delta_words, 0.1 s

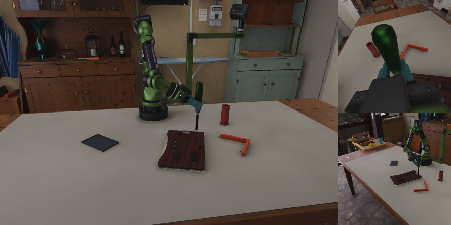R 130 341 981, 86 50 11, 13 0 -99, 33. Camera 507, 0 36 93, 100 0 0

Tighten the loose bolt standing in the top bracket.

R right 1 down 5 near 1 tipaway 0 close 33
